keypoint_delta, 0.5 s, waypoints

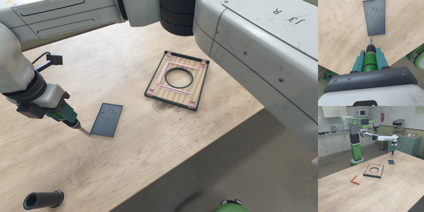R -268 361 182, 1 100 1, 100 -1 -9, 31. Base. Head -31 59. Camera 551, 0 86 51, 100 0 0

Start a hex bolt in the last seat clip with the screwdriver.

R508462508527500496467501502 B500500500 E499500
